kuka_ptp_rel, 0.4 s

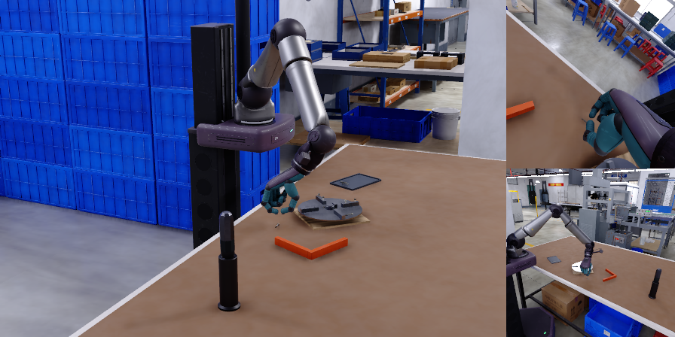R joints 43 54 -1 82 146 -64 -32, 347 -429 35, 7 -13 -99, -98 -20 -4, 0, tips 17 37 106, 18 57 108, 7 44 74, -10 40 66, -21 39 59. Torso joints 631. Base. Camera 1054 -1987 682, -43 86 -29, 89 45 -1

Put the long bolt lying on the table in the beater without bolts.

PTP_REL {A1 1.41, A2 3.64, A3 2.93, A4 -3.29, A5 0.34, A6 -4.88, A7 4.31}
